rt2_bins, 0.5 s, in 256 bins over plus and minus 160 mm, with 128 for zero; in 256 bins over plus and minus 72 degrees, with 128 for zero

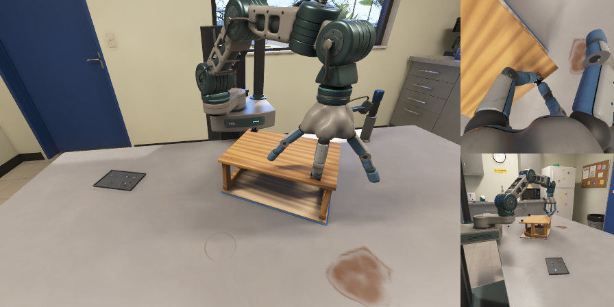R 649 124 163, 1 0 -100, 83 -55 1, 11, tips 0 -15 157, 111 0 148, 0 15 157, -112 0 148. Base. Camera 1024 -125 448, -86 10 -51, 14 99 -4

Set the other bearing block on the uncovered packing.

0 128 128 125 128 128 128 255 128 128 128 128 128 128 128 128 128 128 128 128 128 128 128
